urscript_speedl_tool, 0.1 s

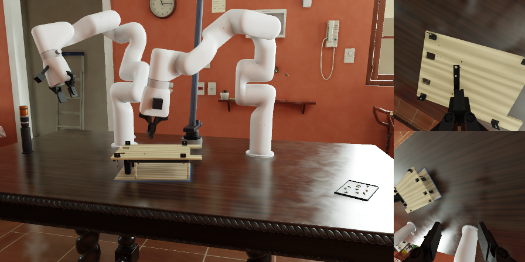R -519 111 1303, 35 93 -9, -82 35 45, 62. L -163 217 1159, -17 98 5, 95 15 28, 0. Camera 386, 0 19 98, 100 -1 0

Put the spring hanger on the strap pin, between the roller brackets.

speedl(in_tool([0.026, 0.221, -0.066, -0.31, 0.10, 0.67]), a=5) # right
rq_move(76) # right
speedl(in_tool([-0.001, -0.014, 0.056, -0.39, -0.16, 0.66]), a=5) # left
rq_move(255) # left
